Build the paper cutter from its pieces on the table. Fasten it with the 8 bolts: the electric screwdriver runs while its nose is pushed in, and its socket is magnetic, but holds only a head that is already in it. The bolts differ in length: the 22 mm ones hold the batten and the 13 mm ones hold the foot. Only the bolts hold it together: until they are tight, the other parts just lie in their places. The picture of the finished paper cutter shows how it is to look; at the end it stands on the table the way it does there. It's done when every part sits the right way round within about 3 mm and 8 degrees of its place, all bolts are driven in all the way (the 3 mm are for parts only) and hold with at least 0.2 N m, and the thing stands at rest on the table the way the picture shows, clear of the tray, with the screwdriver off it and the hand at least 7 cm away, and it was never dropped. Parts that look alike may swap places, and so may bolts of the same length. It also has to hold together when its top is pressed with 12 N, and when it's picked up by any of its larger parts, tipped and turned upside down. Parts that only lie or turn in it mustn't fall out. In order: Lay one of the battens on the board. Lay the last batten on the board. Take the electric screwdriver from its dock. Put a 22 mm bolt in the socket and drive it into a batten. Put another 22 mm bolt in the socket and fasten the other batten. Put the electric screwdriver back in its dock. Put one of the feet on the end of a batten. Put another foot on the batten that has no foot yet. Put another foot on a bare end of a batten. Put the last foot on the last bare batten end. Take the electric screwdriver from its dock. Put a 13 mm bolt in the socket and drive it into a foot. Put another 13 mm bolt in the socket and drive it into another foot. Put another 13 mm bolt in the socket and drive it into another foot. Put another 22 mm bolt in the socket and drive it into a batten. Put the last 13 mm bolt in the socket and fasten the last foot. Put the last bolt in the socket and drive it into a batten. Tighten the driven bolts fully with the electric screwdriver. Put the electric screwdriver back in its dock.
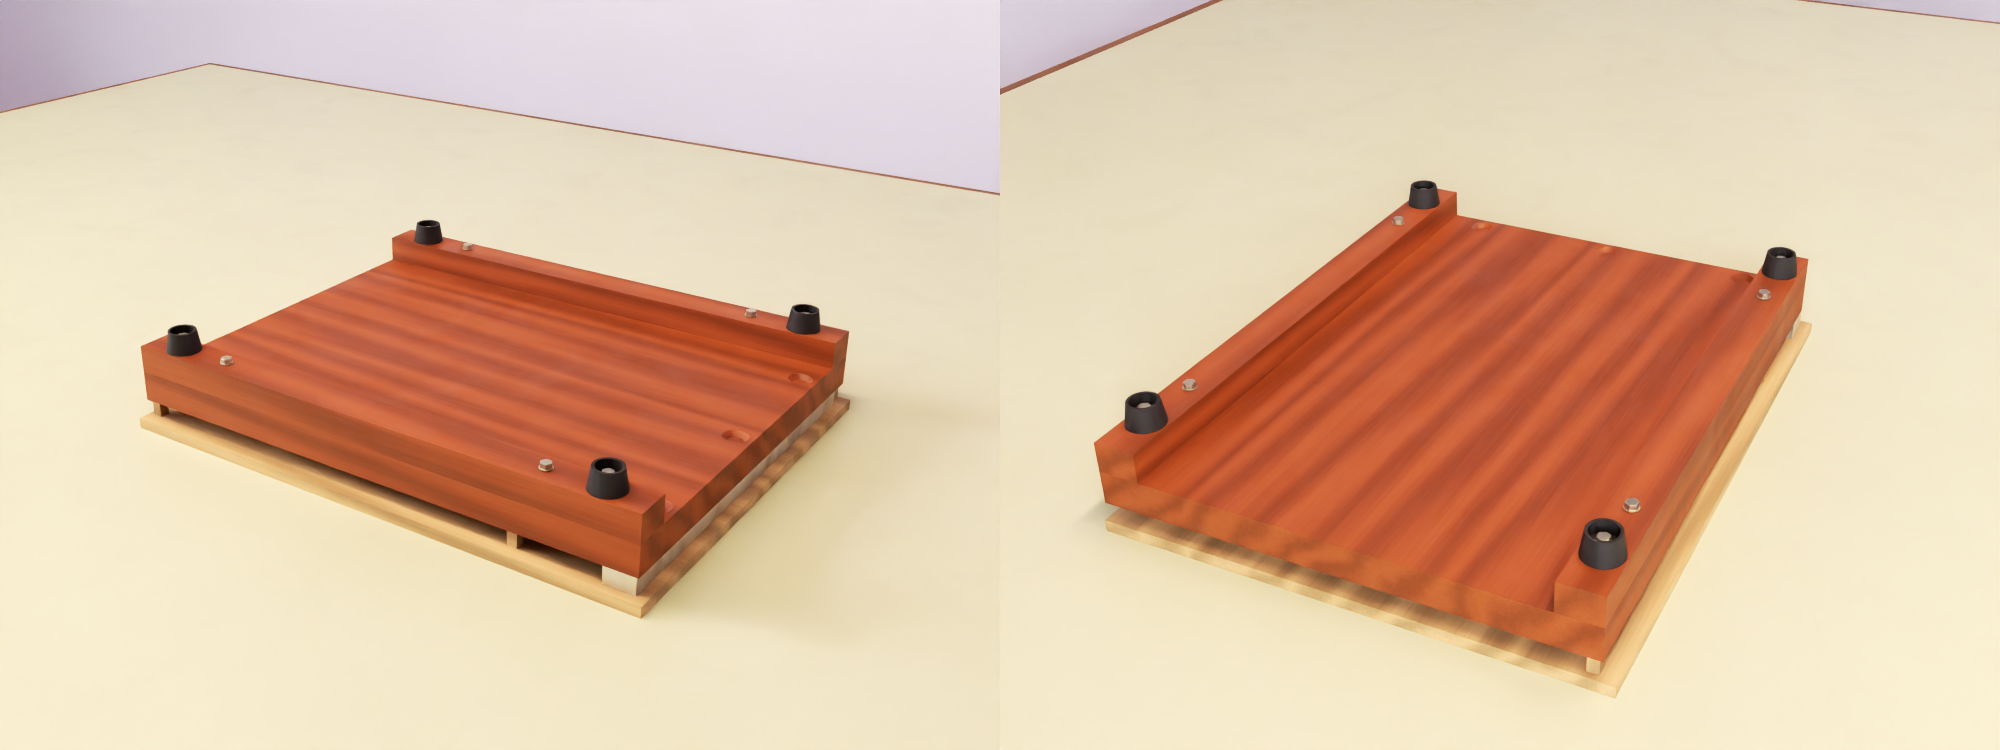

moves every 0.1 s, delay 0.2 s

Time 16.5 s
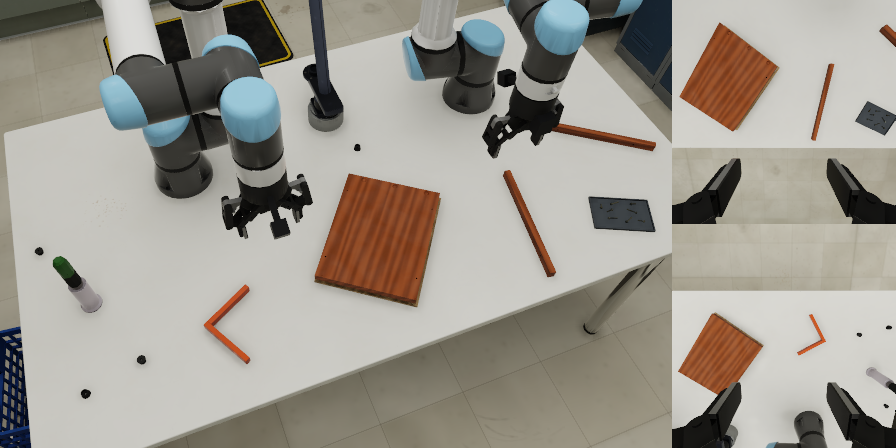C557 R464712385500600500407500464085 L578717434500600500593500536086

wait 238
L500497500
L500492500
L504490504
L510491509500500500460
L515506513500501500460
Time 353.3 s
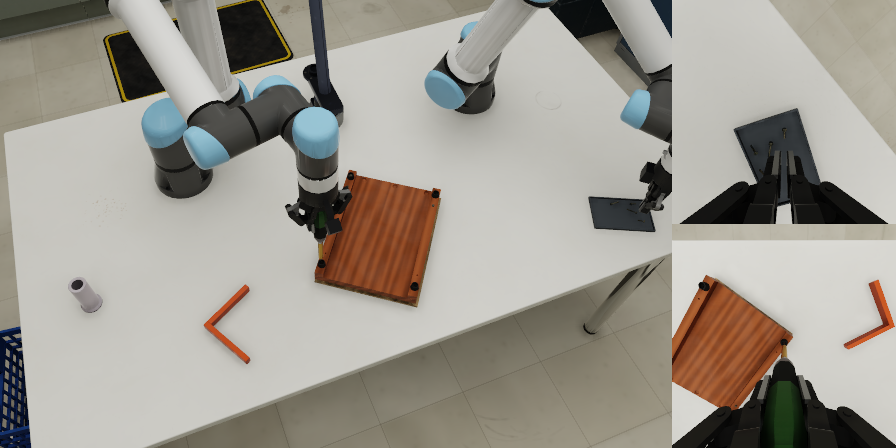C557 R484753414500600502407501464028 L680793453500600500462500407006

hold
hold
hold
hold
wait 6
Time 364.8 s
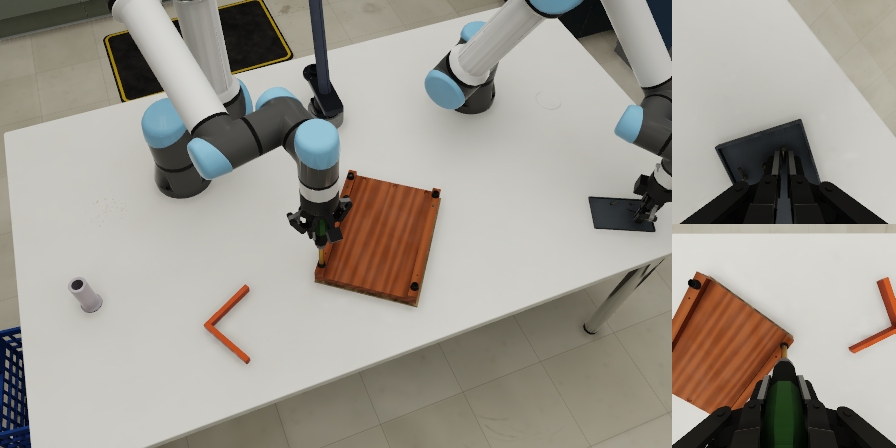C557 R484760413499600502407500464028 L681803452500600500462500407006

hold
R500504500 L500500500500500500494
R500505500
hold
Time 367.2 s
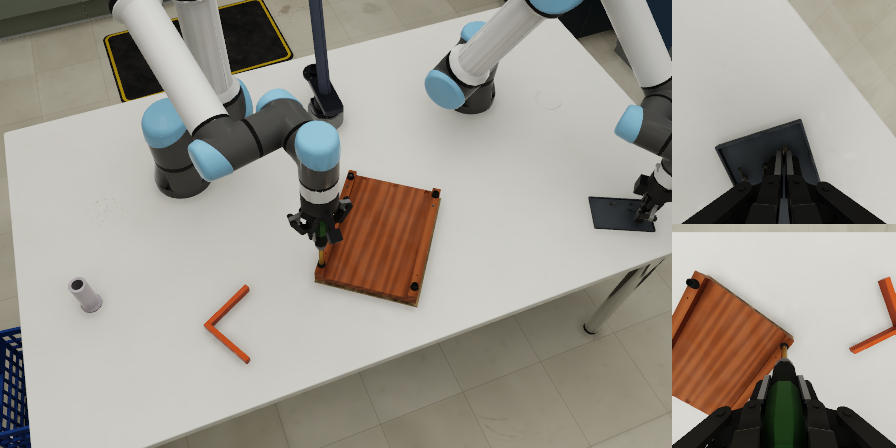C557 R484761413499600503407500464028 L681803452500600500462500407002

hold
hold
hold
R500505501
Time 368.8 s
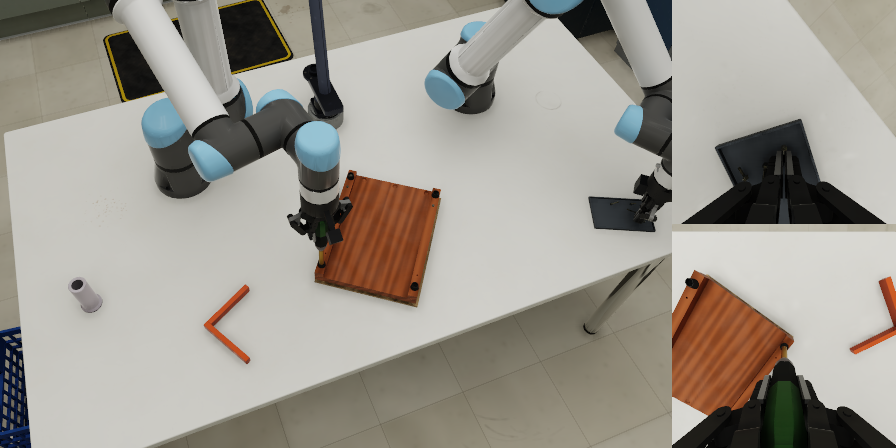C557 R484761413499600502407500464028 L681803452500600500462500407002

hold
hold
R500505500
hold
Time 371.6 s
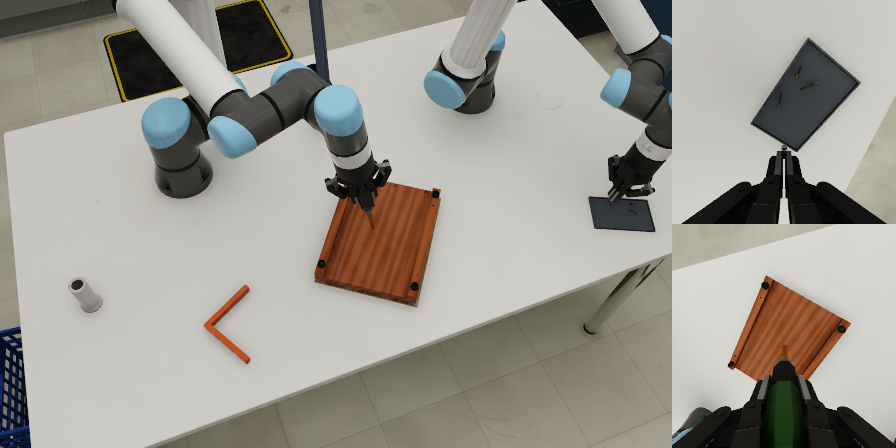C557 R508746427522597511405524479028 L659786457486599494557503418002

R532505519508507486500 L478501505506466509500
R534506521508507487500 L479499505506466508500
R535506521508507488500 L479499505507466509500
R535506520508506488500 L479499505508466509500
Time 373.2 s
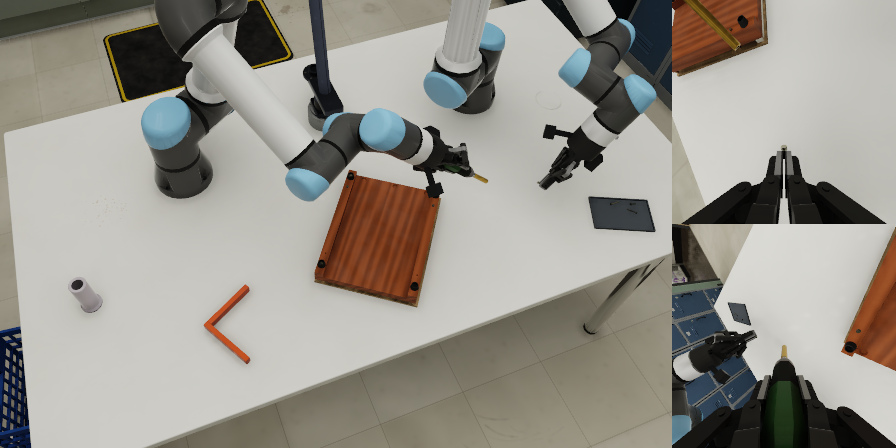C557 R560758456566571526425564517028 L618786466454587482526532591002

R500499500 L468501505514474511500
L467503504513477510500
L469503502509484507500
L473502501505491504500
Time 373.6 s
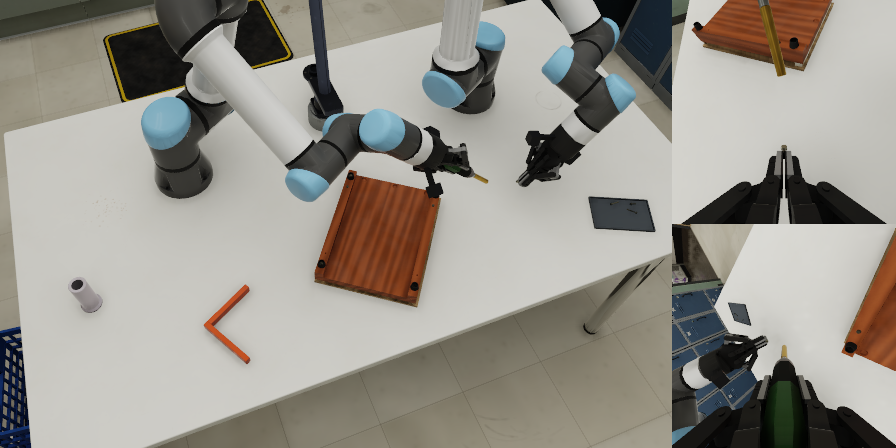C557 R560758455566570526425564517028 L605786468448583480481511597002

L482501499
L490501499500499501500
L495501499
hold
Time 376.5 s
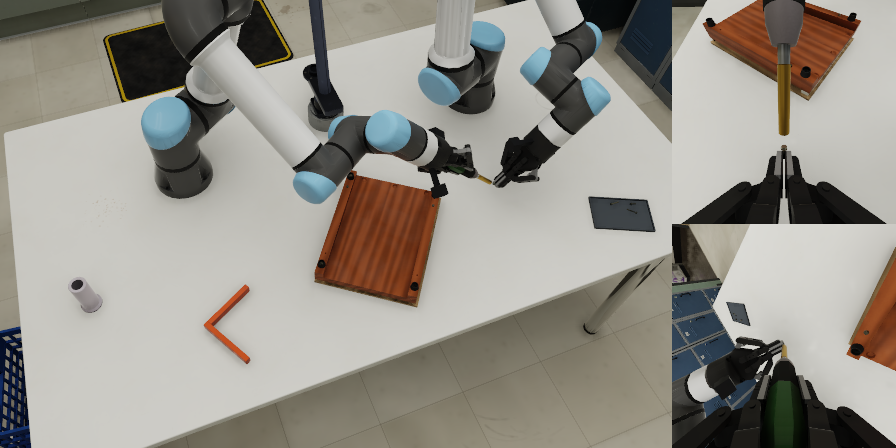C557 R564760457566571526425563517028 L592787468445581479464500593002

R502503501
R501501500
hold
hold
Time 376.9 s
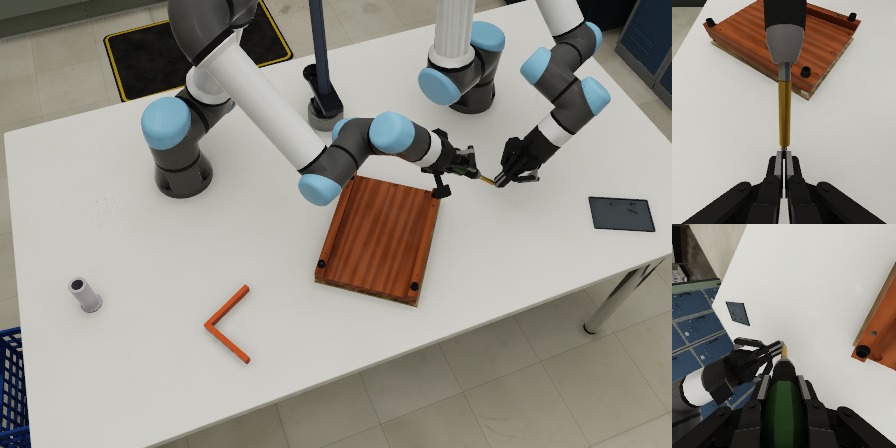C557 R565762458566571526425564517028 L593787468445581479464500593002

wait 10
R500500500
R501500500
R501501501
R501501501
R501501500
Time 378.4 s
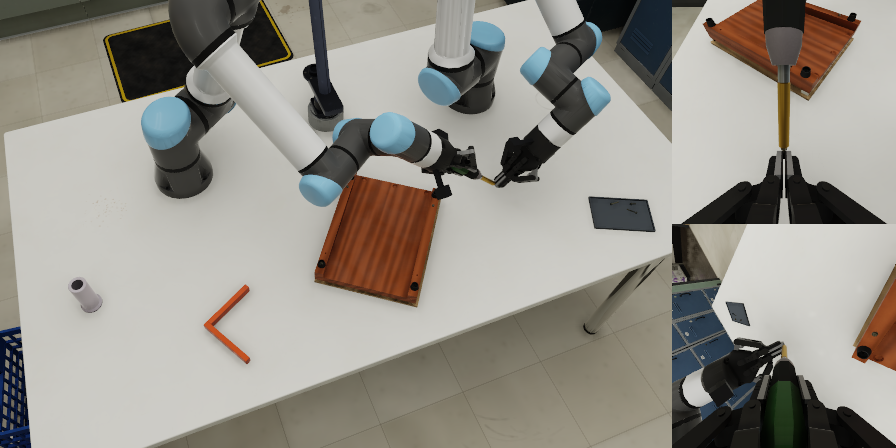C557 R566762458566570526425564517028 L593787468445581479464500593002

R501502500500499499500 L500499500
R501501500492491497500
R501500501482481494500
R501501501476475492500
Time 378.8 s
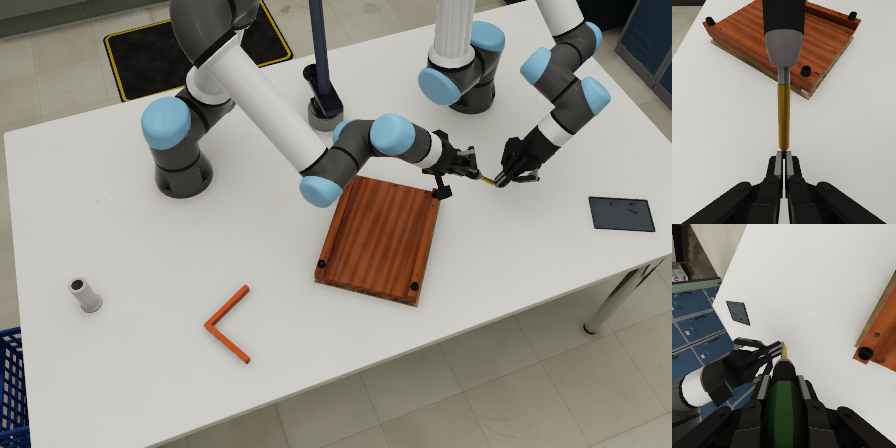C557 R566763458566570526426565515028 L593787468445581479464500593002

R500501500475473491500
R500501499475472491500
R501500499476473492500
R501501500478476492500
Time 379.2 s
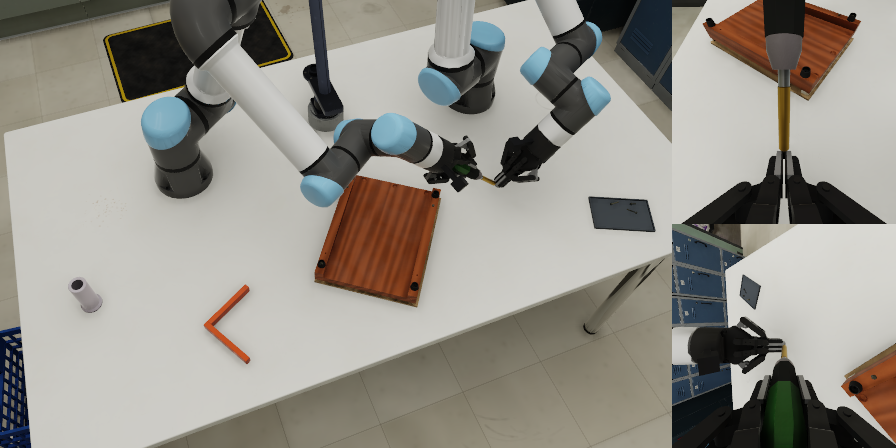C557 R566763458566571527439570464028 L593787468445581479464500593002

R500501501480479493500
R500501501486486495500
R501500501495495499500
hold
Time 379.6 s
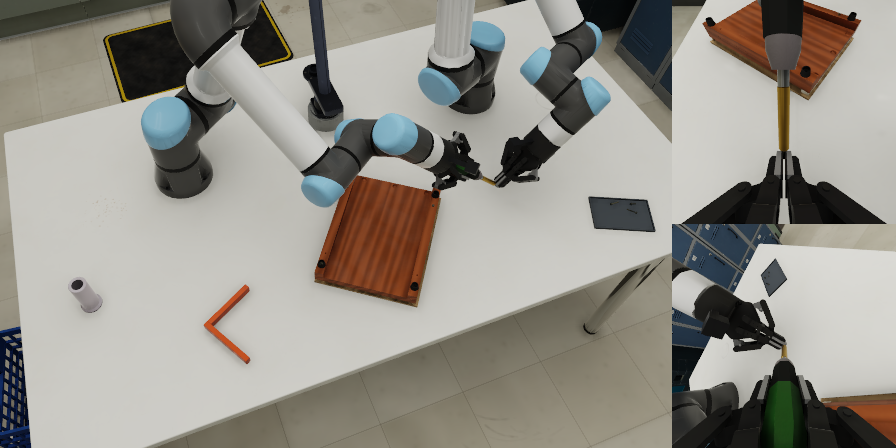C557 R566763458565571526466558426028 L593787468445581479464500593002

hold
hold
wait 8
L500500500500500500514
L500500500500500500510
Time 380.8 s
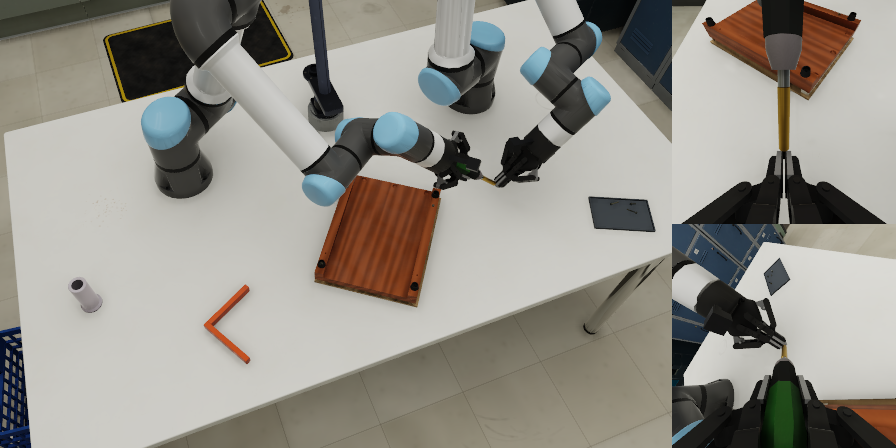C557 R566763458565572526468557424028 L593787468445581479464500593002

hold
hold
hold
hold
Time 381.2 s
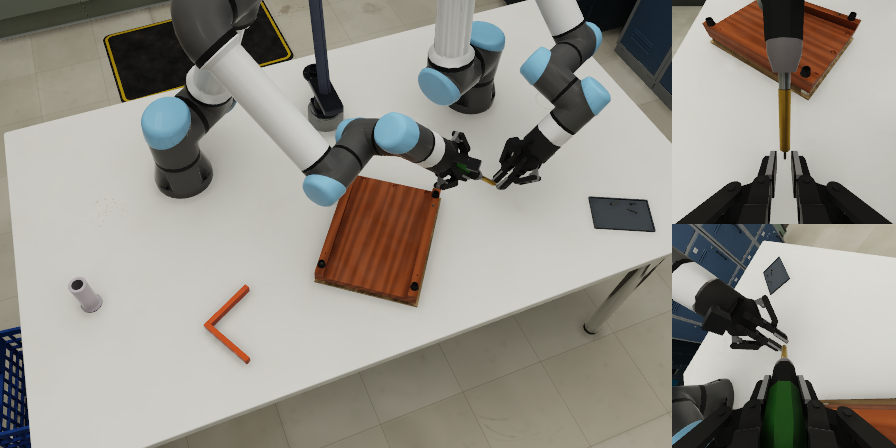C557 R567763458564572526468557424028 L593787468445581479464500593016

hold
hold
hold
hold
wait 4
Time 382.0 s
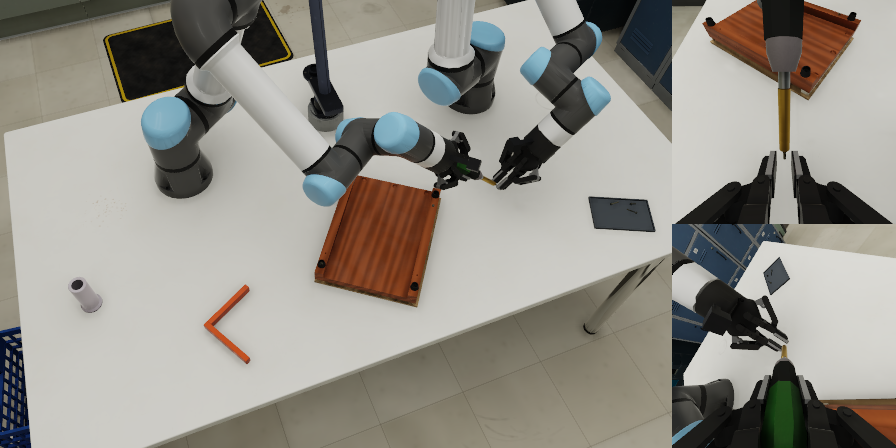C557 R567763458564572526468557424028 L593787468445581479464500593016

hold
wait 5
R499499499 L500499500
R496495498 L502496501
R491490498 L507492502
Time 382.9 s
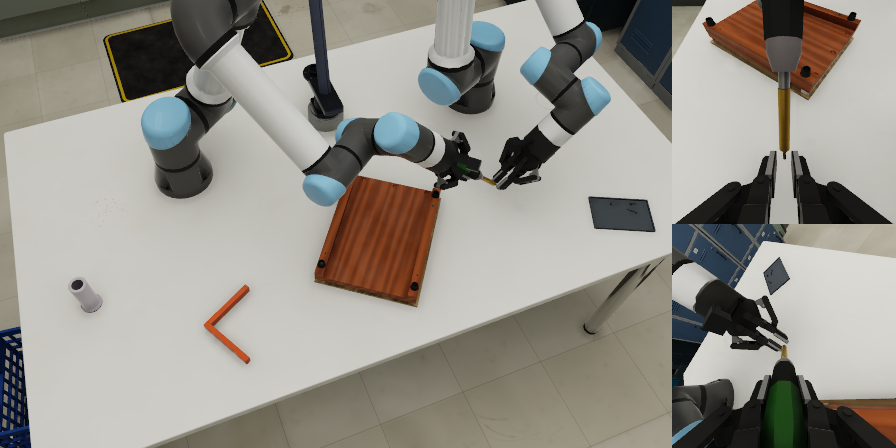C557 R567763458564572526468557424028 L593787468445581479464500593016

R486483497501502505500 L516488502498504499500
R482479499502506511500 L523486502495508496492
R483475502502511519500 L528488501491516493500
R487473504502516526500 L530492499487524490500
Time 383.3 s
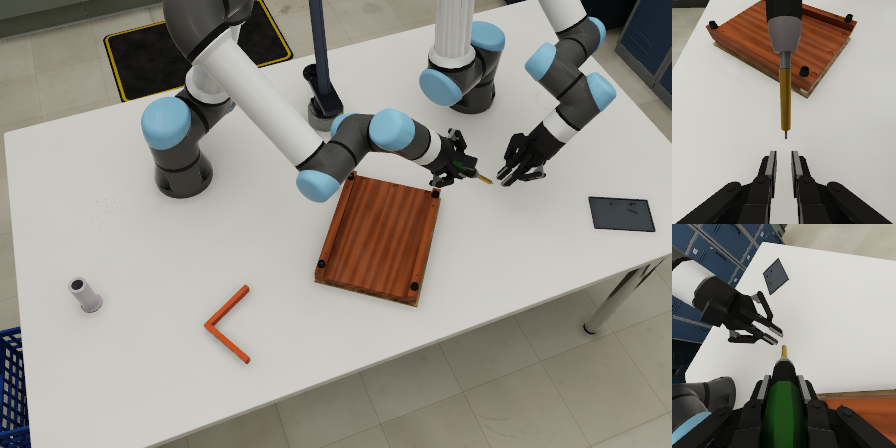C557 R563759457563573526465556425028 L596784468445581479467502594016

R493475506501519530500 L529495498486528489500
R497480509499521530500 L528497497485529488500
R497488512496522529500 L526499497485530488500
R495496511495521526500 L524500497486531489500
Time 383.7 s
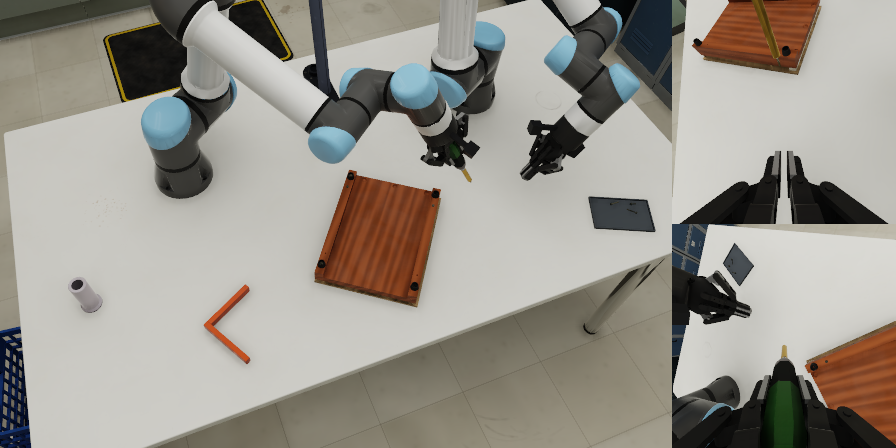C557 R557749458538591517433540438028 L609780468450584481499522598006

R493509509495516519500 L523500496487531489500
R493519505497510512500 L522500496487531489500
R496519503498505507500 L521500496487533489500
R499512502 L520500497488533489500
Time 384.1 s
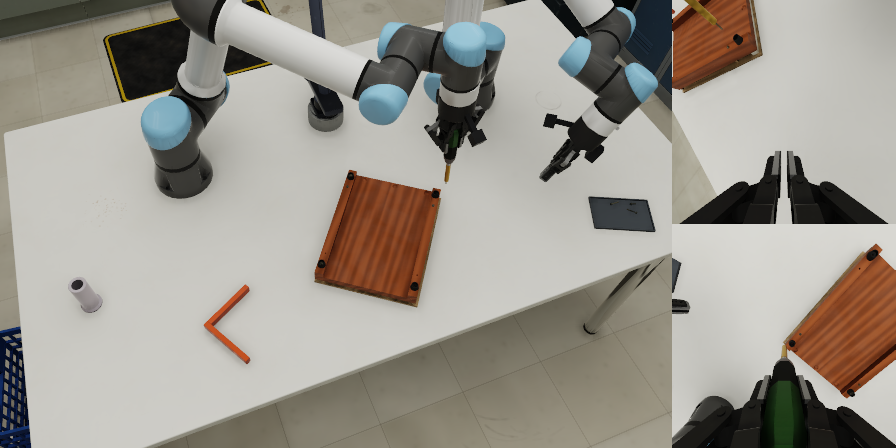C557 R555747462505600504408507460028 L620780467457589483547538580006

R499505501 L519500498489532489500
L519501499489533489500
L519501498490533490500
L520501497491534490500
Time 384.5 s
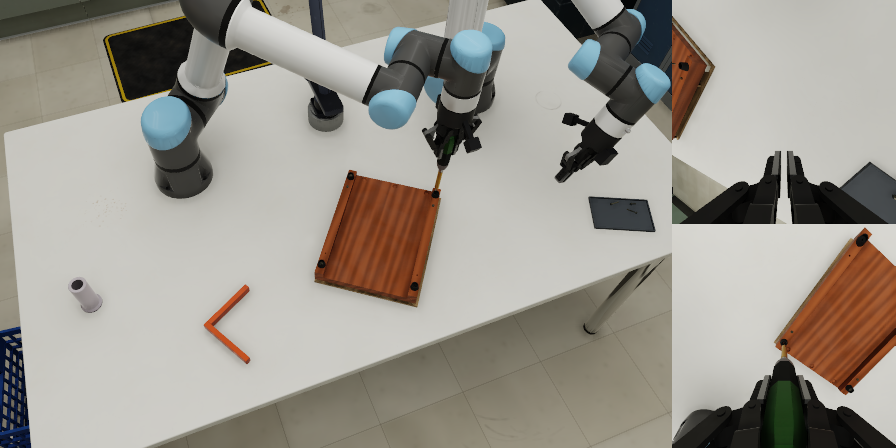C557 R553754463499600502407500464028 L629780466464592486584538538006

L519501497492535490500
L518500497492534491500
L519501498493534491500
L520502499494534491500
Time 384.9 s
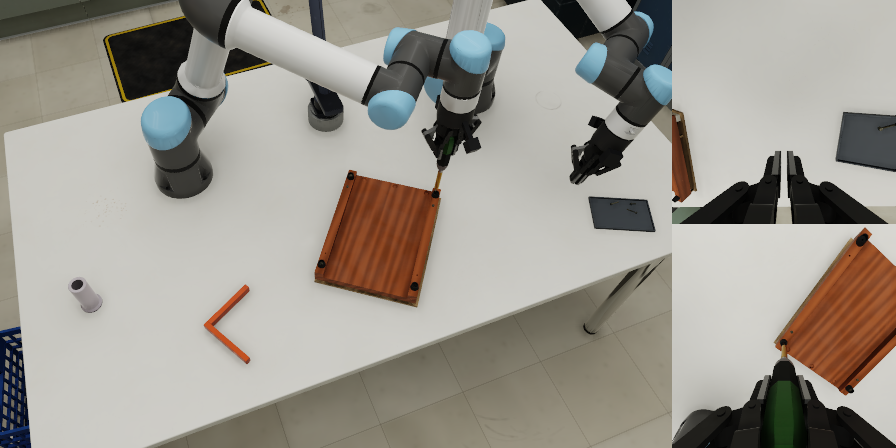C557 R553753463499600502407500464028 L638780465472595489595526485006

L521501499494535491500
L522501498495535492500
L523502498496535492500
L523502497496536492500
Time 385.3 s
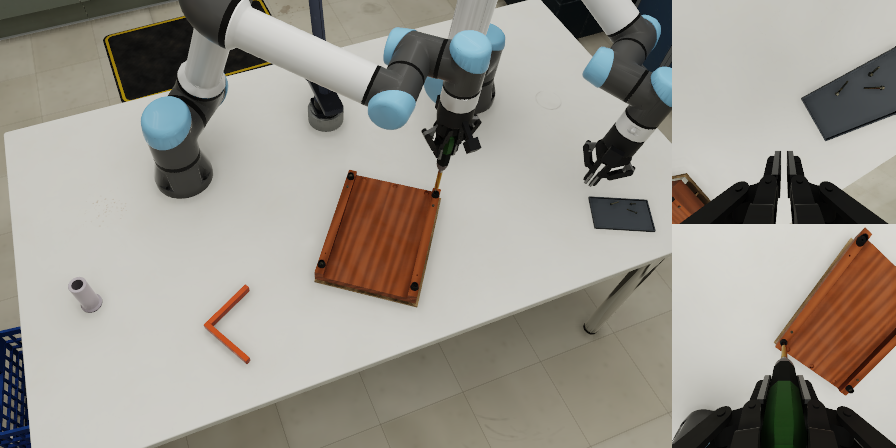C557 R553753463499600502407500464028 L646780464480598492577510437006

L522502497497535493500
L522502498498535493500
L524504497498535493500
L526507497499535493500
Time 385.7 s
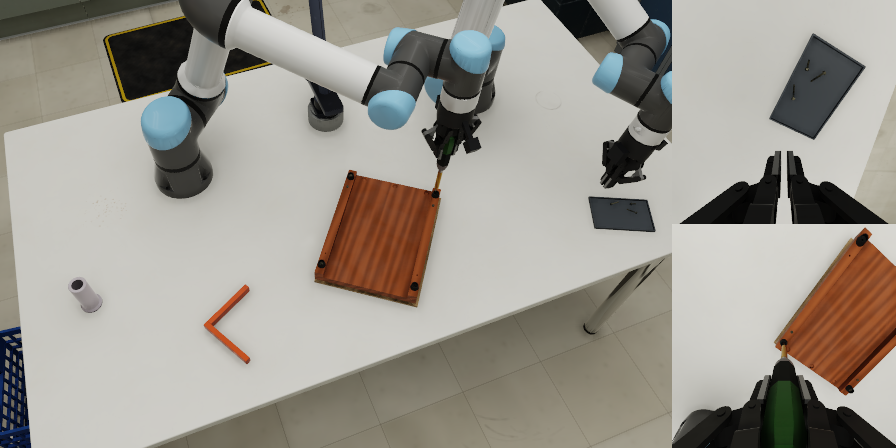C557 R553753463499600502407500464028 L656781463488599495533500406006

L528510496500534494500
L529512495501530495500
L525516496501523496500
L519518497500514497500
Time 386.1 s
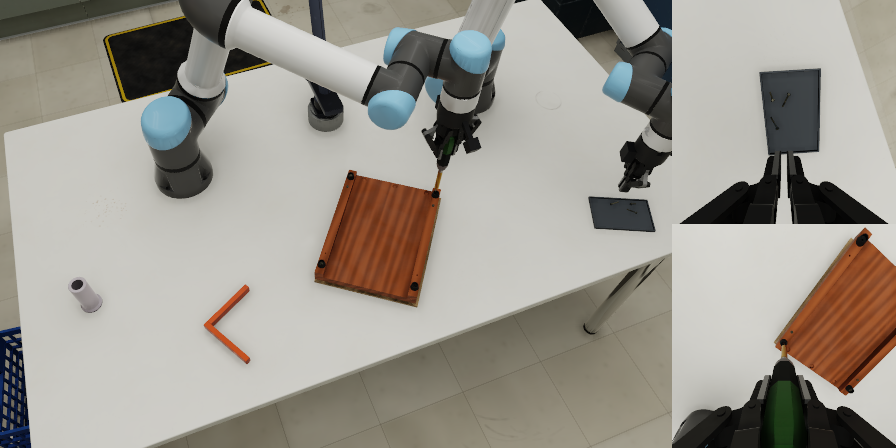C557 R553753463500600502407500464028 L668784462495600498481497402006

L512516498500507498500
L506511499
hold
hold
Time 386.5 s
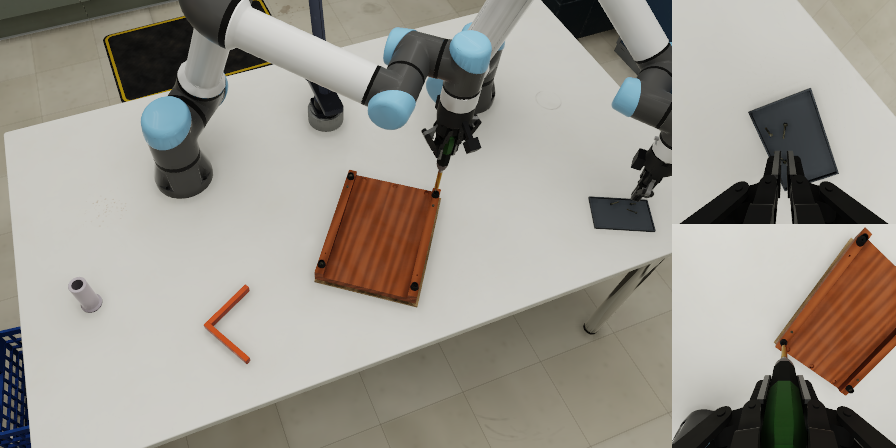C557 R553754463499600502407500464028 L677791461499600500457500410006

L499500500
hold
hold
hold
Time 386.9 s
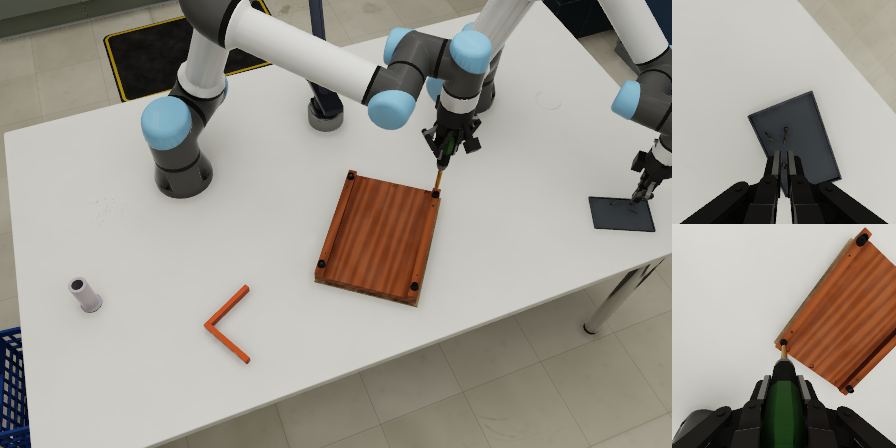C557 R553753463499600502407500464028 L677792460500600500457500410006

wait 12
R500500500
R501503500
R502505500
R501505500
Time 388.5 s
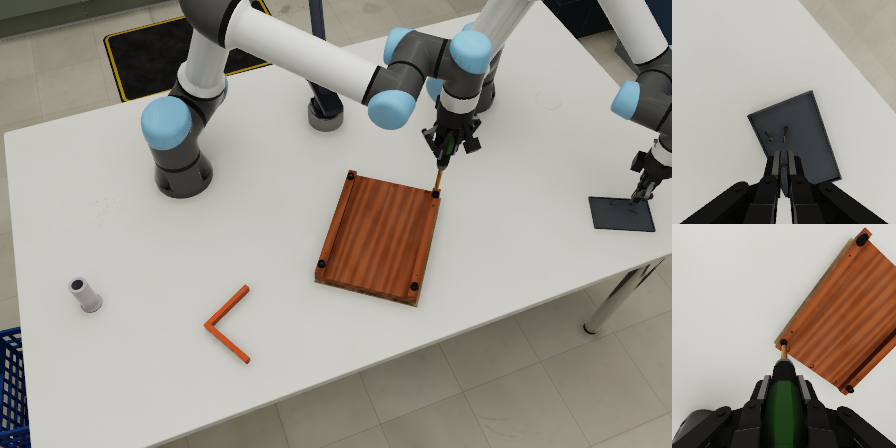C557 R553754463499600502407500464028 L677793460500600500457500410006

R500503500
hold
R500500500
hold
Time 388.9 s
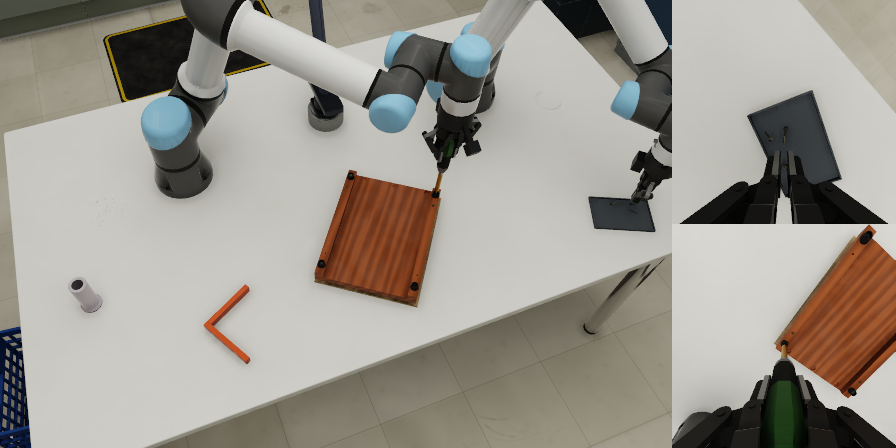C557 R554756463499600502407500464028 L677793460500600500457500410006

hold
hold
hold
hold
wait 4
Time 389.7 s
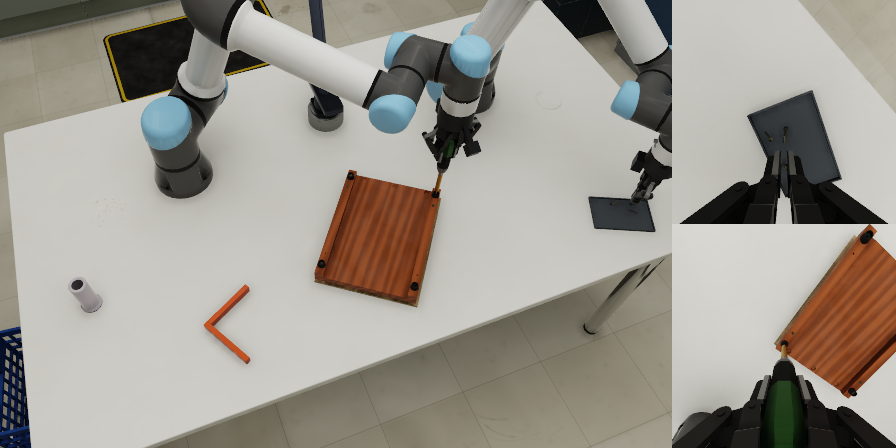C557 R554756463499600502407500464028 L677793460500600500457500410006

R500499499
hold
hold
hold
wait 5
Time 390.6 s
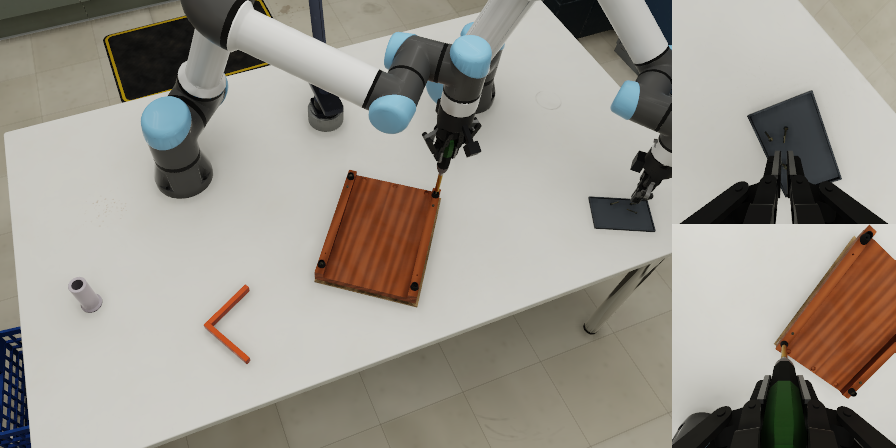C557 R554756463499600502407500464028 L677793460500600500457500410006

hold
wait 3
R500501500
R500502500
R500502500
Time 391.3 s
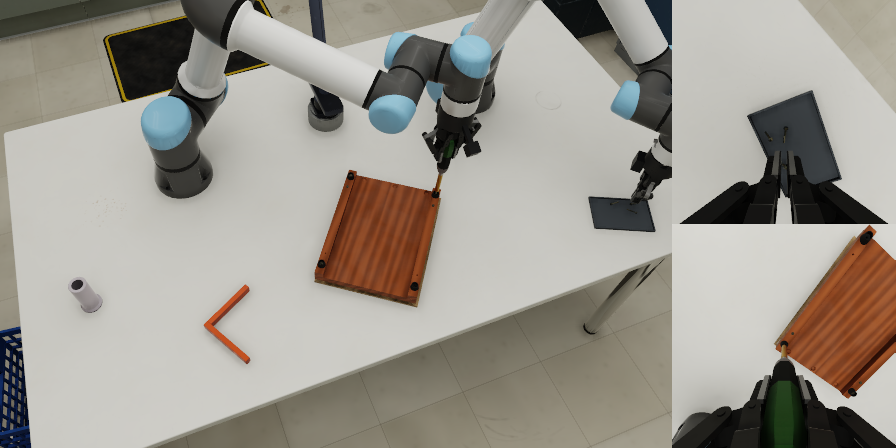C557 R554756463499600502407500464028 L677793460500600500457500410006

R500502500
R500502500
R500502500
R500502500
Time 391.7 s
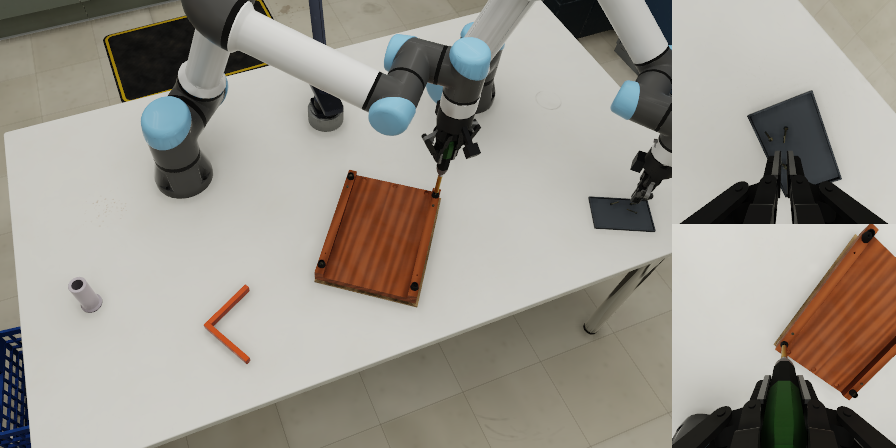C557 R554757463499600502407500464028 L677793460500600500457500410006

R500502500
hold
hold
hold
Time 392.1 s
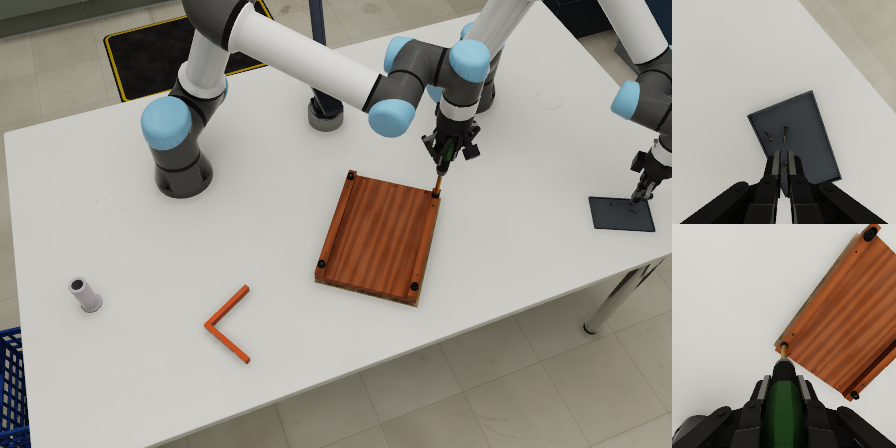C557 R554759463499600502407500464028 L677793460500600500457500410006

hold
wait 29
L502507499500501500500
L504517497500503500500
L504520497500504500500
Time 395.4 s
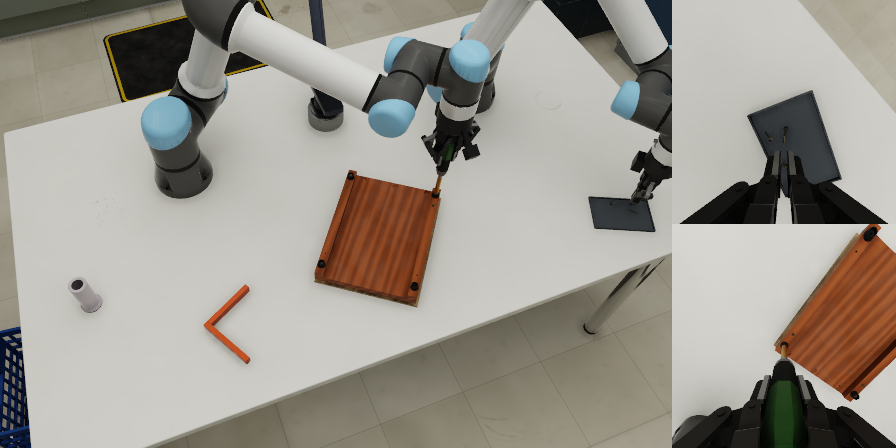C557 R554758463499600502407500464028 L677793460500600500457500410006

L502515499
L501510500
L500507500
L500504500
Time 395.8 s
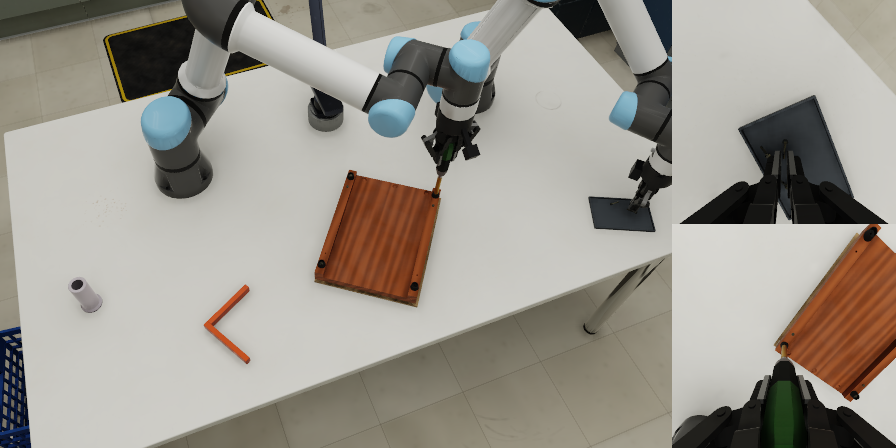C557 R554758463499600502407500464028 L678800460500600500453500412006

hold
hold
hold
hold
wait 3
